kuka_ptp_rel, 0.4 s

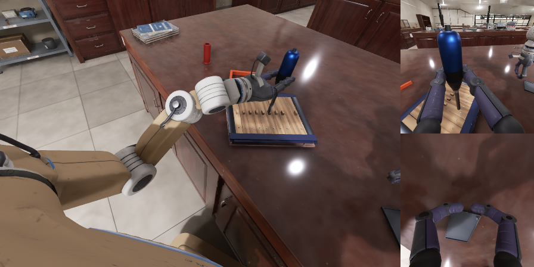R joints 76 14 3 16 -58 -89 100, 554 -357 65, 0 0 -100, 55 -83 0, 12, tips 0 -15 130, 0 14 131. L joints 32 2 -19 103 -30 -38 121, 576 18 260, 78 -62 -10, -62 -79 4, 24, tips 0 -6 151, 0 -47 156. Torso joints 434. Base. Head 28 50. Camera 97 35 538, 56 30 -77, 47 -88 0

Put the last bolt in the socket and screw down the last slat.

R: PTP_REL {A1 -0.03, A2 0.23, A3 0.18, A4 0.12, A5 -0.98, A6 -0.02, A7 0.71}
R: GRIP(12.2)
L: PTP_REL {A1 -0.24, A2 -0.18, A3 -0.34, A4 0.45, A5 0.55, A6 -0.24, A7 -0.52}
L: GRIP(8.9)
L: SET_thumb({thumb_x 0.0, thumb_y 0.0, thumb_z 1.0})
SET_base({forward -18.1, left -29.2, turn_left 1.37})
